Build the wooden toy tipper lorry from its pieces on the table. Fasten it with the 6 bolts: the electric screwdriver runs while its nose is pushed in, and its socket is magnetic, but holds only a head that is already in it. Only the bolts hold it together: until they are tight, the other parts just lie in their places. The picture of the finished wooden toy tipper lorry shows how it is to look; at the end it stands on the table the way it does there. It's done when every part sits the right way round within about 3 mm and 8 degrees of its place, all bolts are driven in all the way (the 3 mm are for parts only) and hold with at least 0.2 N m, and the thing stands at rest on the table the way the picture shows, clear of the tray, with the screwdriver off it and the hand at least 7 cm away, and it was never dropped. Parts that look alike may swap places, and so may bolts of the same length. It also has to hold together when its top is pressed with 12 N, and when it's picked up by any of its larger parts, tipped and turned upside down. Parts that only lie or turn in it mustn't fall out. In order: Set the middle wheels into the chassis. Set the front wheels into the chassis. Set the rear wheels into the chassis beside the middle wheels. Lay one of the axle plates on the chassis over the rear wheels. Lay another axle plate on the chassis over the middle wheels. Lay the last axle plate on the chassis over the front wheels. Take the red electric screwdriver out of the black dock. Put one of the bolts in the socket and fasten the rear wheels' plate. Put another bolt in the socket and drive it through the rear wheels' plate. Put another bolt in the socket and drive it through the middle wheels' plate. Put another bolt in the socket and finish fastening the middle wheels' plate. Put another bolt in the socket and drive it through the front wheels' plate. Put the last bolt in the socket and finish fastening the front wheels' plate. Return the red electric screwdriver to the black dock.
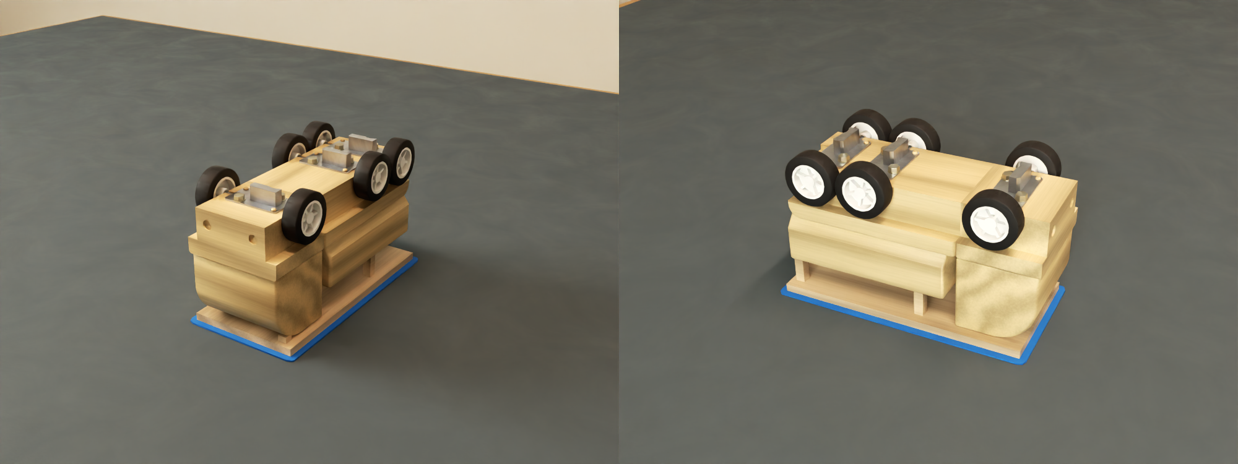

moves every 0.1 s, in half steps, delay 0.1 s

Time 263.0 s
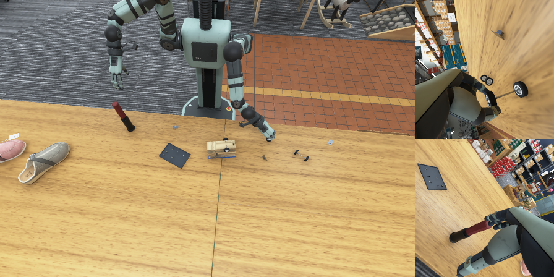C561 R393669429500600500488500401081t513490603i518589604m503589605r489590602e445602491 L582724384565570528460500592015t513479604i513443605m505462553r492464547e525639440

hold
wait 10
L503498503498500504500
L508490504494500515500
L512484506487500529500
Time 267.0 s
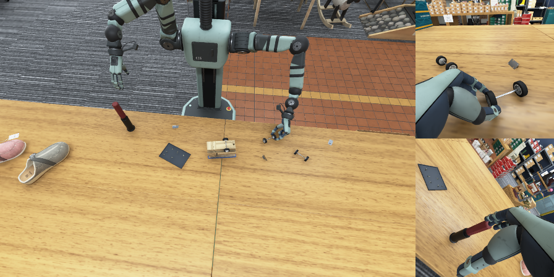C561 R393669429500600500488500401081t513490603i518589604m503589605r489590602e445602491 L590737387434570472459498591014t514479604i513443605m505462553r492464547e609652469

hold
hold
hold
hold
hold
hold
hold
hold
hold
hold
hold
hold
hold
hold
Lt499485496
hold
hold
Lt500485496
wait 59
Lt500491498i501510498
Lt500498500i500502500
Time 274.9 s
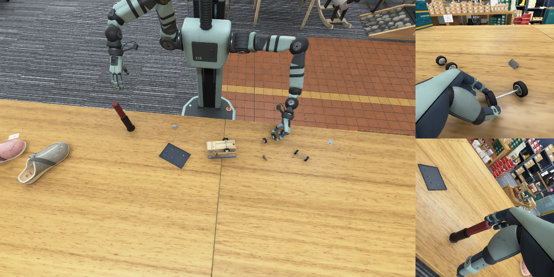C561 R393669429500600500488500401081t513490603i518589604m503589605r489590602e445602491 L590737387434570472459498591014t513479604i513443605m505462553r492464547e609652469

Lt500501500i500499500
hold
Lt500501500i500499500
Li500499500
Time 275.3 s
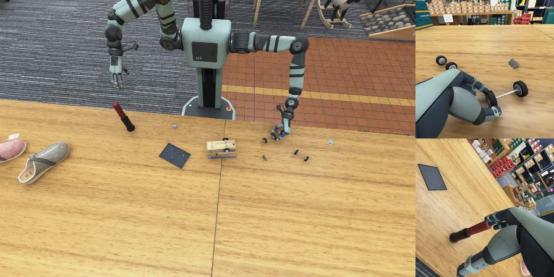C561 R393669429500600500488500401081t513490603i518589604m503589605r489590602e445602491 L590737388434570472459498591017t513481604i513441605m505462553r492464547e609652469

Lt500504500i500496500
Lt500507500i500492500m500501504r500501503
Lm500502506r500502505
Lm500501506r500502505
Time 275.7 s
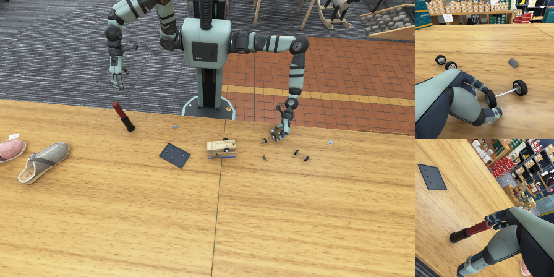C561 R393669429500600500488500401081t513490603i518589604m503589605r489590602e445602491 L590737388435570472459498591022t513485604i513437605m505463553r492465548e609652469

Lm500500505r500501505
Lm500499504
hold
Lr500500501
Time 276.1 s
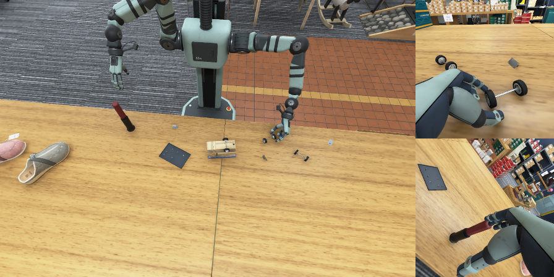C561 R393669429500600500488500401081t513490603i518589604m503589605r489590602e445602491 L590737388435570472459498591028t513488604i513433605m505464561r492467554e609652469

L498490501499500498500
L497470500499500496500
L496456495500502487500t500503500i500497500
L490462485503504469500t500507500i500494500
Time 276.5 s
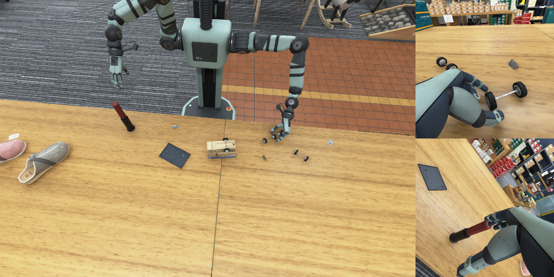C561 R393669429500600500488500401081t513490603i518589604m503589605r489590602e445602491 L590735387435571472459499591028t513488604i513433605m505463562r492467555e608649469

L485476479505506452500t500510500i500491500
L483484473505508447500t500511500i500490500
L483490473508508447500t500511500i500489500
L484490474508508447500t500511499i500490499
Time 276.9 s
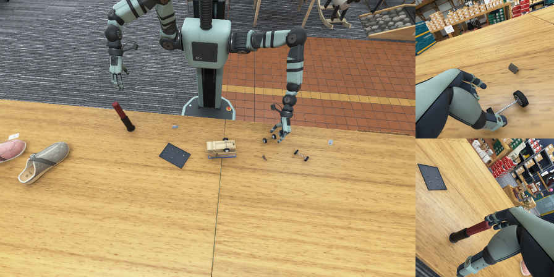C561 R393669429500600500488500401081t513490603i518589604m503589605r489590602e445602491 L588730383458588477464507593042t513498604i513423605m505463562r492467555e597637462

L483490475508510447500t500509499i500492499
L481490474510510448500
L483492473511508447500
L484492471514508447500
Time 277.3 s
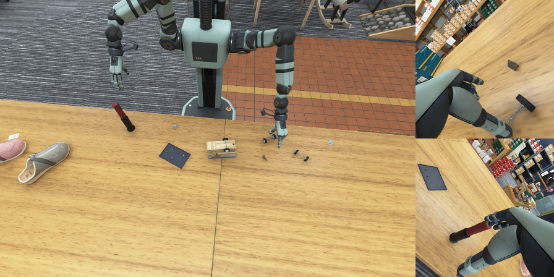C561 R393669429500600500488500401081t513490603i518589604m503589605r489590602e445602491 L586728377494599485475513596060t513510603i513412604m505463562r492467555e579629452

L483494473514510447500
L484494474514510447500
L484498477513508453500
L488506482512506461500
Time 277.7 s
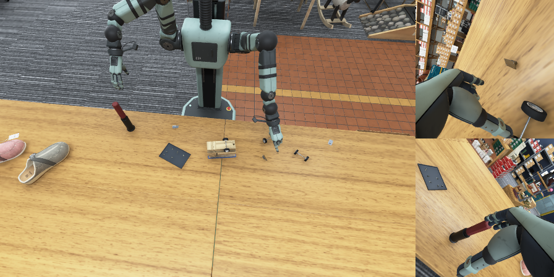C561 R393669429500600500488500401081t513490603i518589604m503589605r489590602e445602491 L584727371532595495486510599060t513511603i513413605m505463562r492467555e557629443

L493510488508504475500
L498506494504502489500
L500500500500500497500
hold
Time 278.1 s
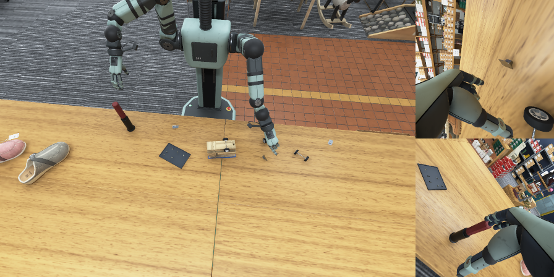C561 R393669429500600500488500401081t513490603i518589604m503589605r489590602e445602491 L583728368550587499491506599060t513511603i513413605m505463562r492467555e546634438

hold
hold
hold
hold
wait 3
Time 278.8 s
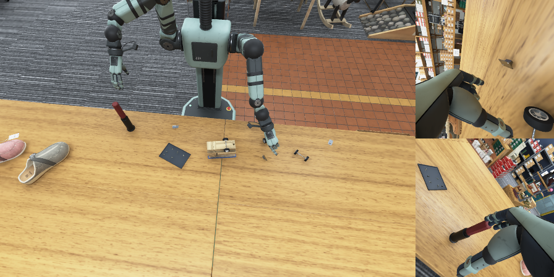C561 R393669429500600500488500401081t513490603i518589604m503589605r489590602e445602491 L583728368550587499491506599060t513511603i513413605m505463562r492467555e546635438

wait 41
L511498504501514504500
L525496508504530512500
L534492511505542516500
L537492511504546517500
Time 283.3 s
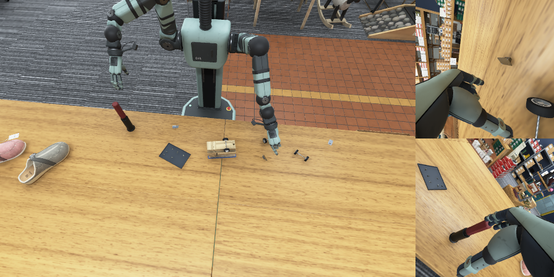C561 R393669429500600500488500401081t513490603i518589604m503589605r489590602e445602491 L586728368545589495505504600060t513511603i513413605m505463562r492467555e552633440

L537492511501548514500
L536492509500550513500
L535492508497550513500
L534494511497550513500
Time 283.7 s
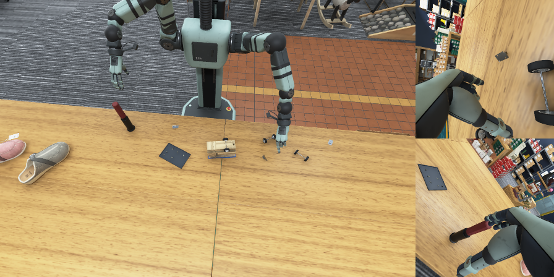C561 R393669429500600500488500401081t513490603i518589604m503589605r489590602e445602491 L593727370531593482540505592060t513511603i513413605m505463562r492467555e570632445

L534496511495550509500
L534494511494550508500
L529500510492542506500
L522508508493532503500
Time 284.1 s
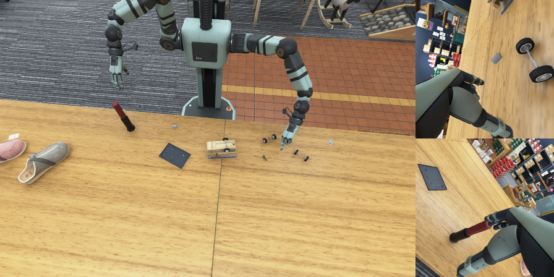C561 R393669429500600500488500401081t513490603i518589604m503589605r489590602e445602491 L600726371516594470569511571060t513511603i513413605m505463562r492467555e586641449

L512506506496518501500
L503500503
hold
hold
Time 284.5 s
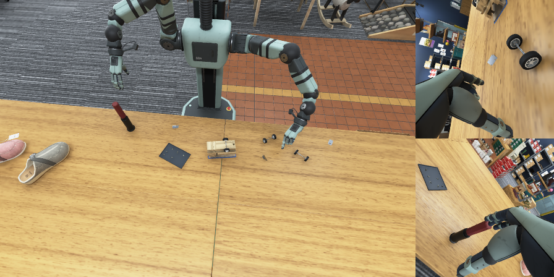C561 R393669429500600500488500401081t513490603i518589604m503589605r489590602e445602491 L603728372511593466577513562060t513511603i513413605m505463562r492467555e592648450

hold
hold
hold
hold
hold
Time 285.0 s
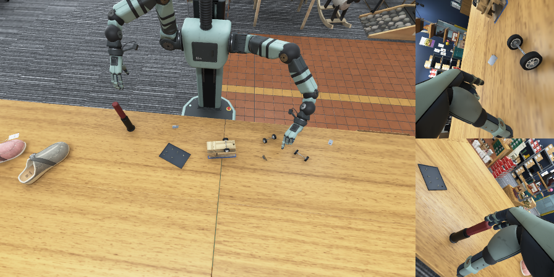C561 R393669429500600500488500401081t513490603i518589604m503589605r489590602e445602491 L603728372511593466577514563060t513511603i513413605m505463562r492467555e592648450

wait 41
L497498503
L483496511508506501500
L466494522518514500500
L448492532527520501500
L438492538532524505500
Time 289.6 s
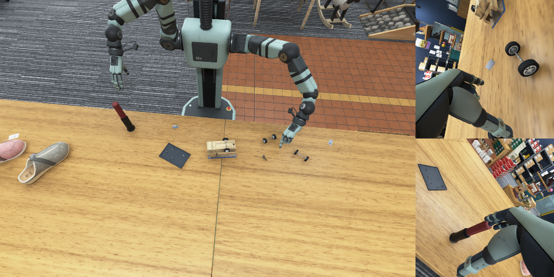C561 R393669429500600500488500401081t513490603i518589604m503589605r489590602e445602491 L599727374509595472580510560060t513511603i513413605m505463562r492467555e591647449

L435494540536526507500
L439498539533526506500
L456516528525518505500
L476536515513510503500
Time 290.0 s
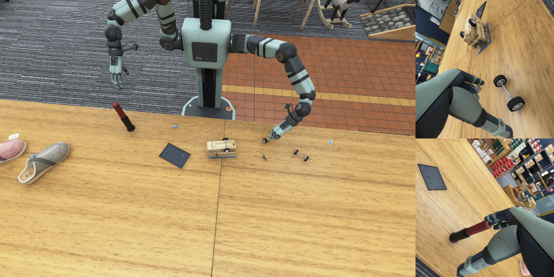C561 R393669429500600500488500401081t513490603i518589604m503589605r489590602e445602491 L586727382502600495589501545060t513511603i513413605m505463562r492467555e587646447

L492542506
L497532503
L500516503
Lt500495501i500501500
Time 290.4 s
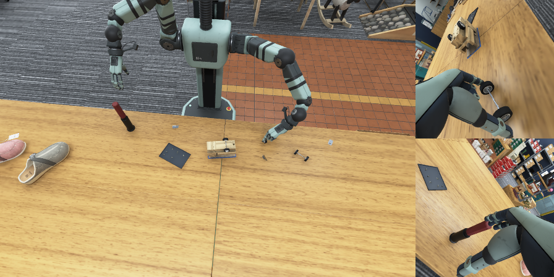C561 R393669429500600500488500401081t513490603i518589604m503589605r489590602e445602491 L583735384501600501591499541060t513511603i513413605m505463562r492467555e586651444

Lt500491501
Lt500492501
Lt500494500
Lt500497501i500502501
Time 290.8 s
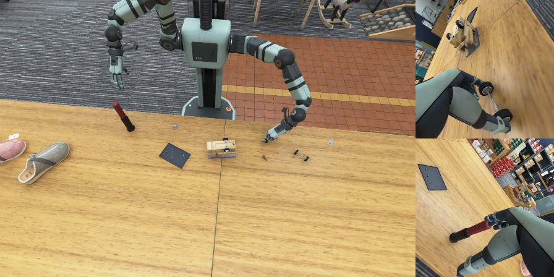C561 R393669429500600500488500401081t513490603i518589604m503589605r489590602e445602491 L583735384501600500591499541051t513503604i513417606m505463562r492467555e586652444

Lt500491502i500509502m500500499r500499499
L497498503t500484501i500515502m500500497r500500497
Lt500482501i500516502
Lm500500497r500500498
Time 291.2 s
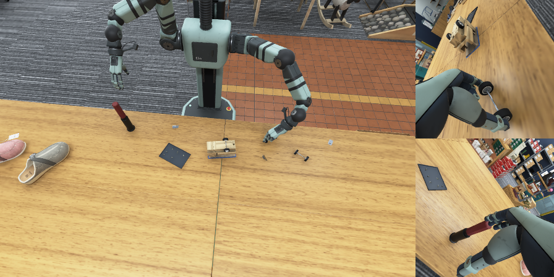C561 R393669429500600500488500401081t513490603i518589604m503589605r489590602e445602491 L583735384501600500591499541047t513501605i513420606m505463561r492466554e586652444

Lm500500497r500500498
Lr500500498
Lm500500497r500500498
Lr500500498
Lm500500498r500500498
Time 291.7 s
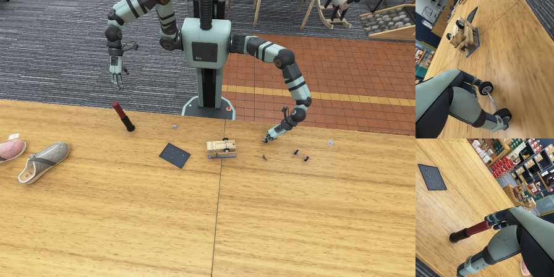C561 R393669429500600500488500401081t513490603i518589604m503589605r489590602e445602491 L583735384501600500591499541046t512500605i513421607m505463556r492466550e586652444

Lt501483500m500500498r500499498
hold
Lm500499498
Lt501484501r500499499
hold
hold
Lr500499499
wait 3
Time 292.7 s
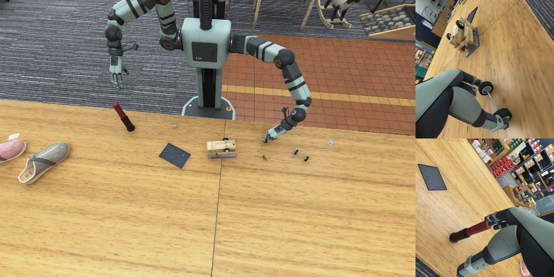C561 R393669429500600500488500401081t513490603i518589604m503589605r489590602e445602491 L583735384501600500591499541046t513500605i513421607m505462552r492464546e586652444

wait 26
L498496501
L498478501
L494456502500498500500
L476438499500490500500
L455432493500482500500
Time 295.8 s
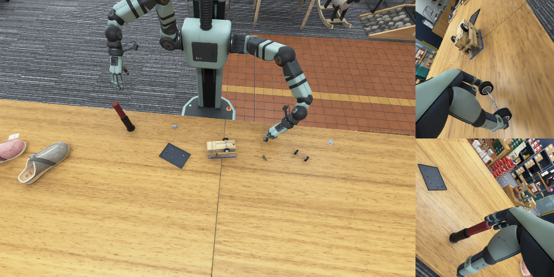C561 R393669429500600500488500401081t513490603i518589604m503589605r489590602e445602491 L582729384500600500590499543046t513499605i513421607m505462552r492464546e586648445

L432438486500472500500e453426512
L418452484500466500500
L412458484500464500500
L412460484500462500500
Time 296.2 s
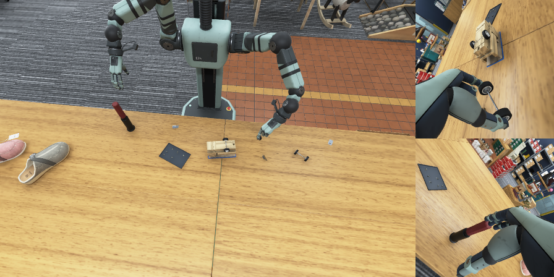C561 R393669429500600500488500401081t513490603i518589604m503589605r489590602e445602491 L567718381500600501579499561046t513499605i513421607m505462552r492464546e576633447

L412462481500462500500
L411464479499462498500
L410472481499462498500
L406480483500460500500
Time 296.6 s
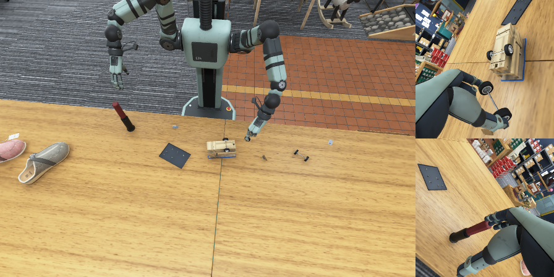C561 R393669429500600500488500401081t513490603i518589604m503589605r489590602e445602491 L548710376501600500559499581045t513499605i513421607m505462552r492464546e561622450

L405488482500460500500
L402494481498460501500
L404498480498460501500
L407498480500460500500
